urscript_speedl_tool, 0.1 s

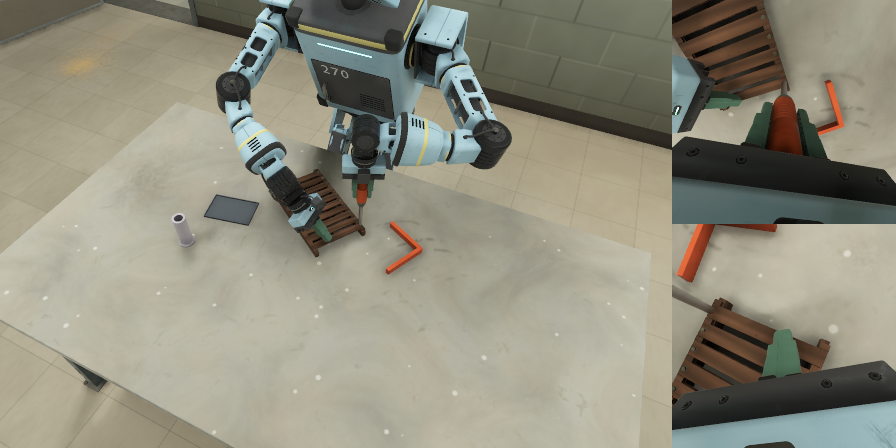R -27 1077 864, 55 79 -27, -43 0 -90, 0. L 72 951 919, 0 100 -1, 100 0 -2, 29. Base. Camera 1118, 0 76 65, 100 0 0

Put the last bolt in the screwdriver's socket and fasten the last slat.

speedl(in_tool([0.000, 0.000, 0.000, 0.00, 0.00, 0.00]), a=5) # right
rq_move(255) # right
speedl(in_tool([0.000, 0.000, 0.000, 0.00, 0.00, 0.00]), a=5) # left
rq_move(255) # left
set_base([0.000, 0.000, 0.00])
